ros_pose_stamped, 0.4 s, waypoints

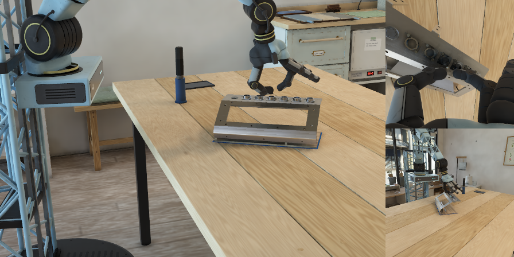R 729 36 140, 22 21 -95, 96 13 25, 12, tips 0 -18 157, 30 124 157, 0 17 160, -30 125 157. Camera 409 -1680 579, 3 95 -31, 100 -4 -3
pose: {position: {x: 0.7289, y: 0.0358, z: 0.1399}, orientation: {x: 0.641, y: 0.752, z: 0.152, w: 0.015}}
gripper: {position: 0.0119}
thumb: {thumb_x: 0.0000, thumb_y: -0.0185, thumb_z: 0.1575}
index: {index_x: 0.0303, index_y: 0.1244, index_z: 0.1573}
middle: {middle_x: 0.0000, middle_y: 0.0168, middle_z: 0.1598}
ring: {ring_x: -0.0303, ring_y: 0.1248, ring_z: 0.1569}

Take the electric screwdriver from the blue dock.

pose: {position: {x: 0.6794, y: 0.1142, z: 0.2329}, orientation: {x: 0.469, y: 0.876, z: 0.111, w: -0.016}}
gripper: {position: 0.0436}
thumb: {thumb_x: 0.0000, thumb_y: -0.0353, thumb_z: 0.1575}
index: {index_x: 0.0303, index_y: 0.1239, index_z: 0.1576}
middle: {middle_x: 0.0000, middle_y: 0.0337, middle_z: 0.1598}
ring: {ring_x: -0.0303, ring_y: 0.1244, ring_z: 0.1576}
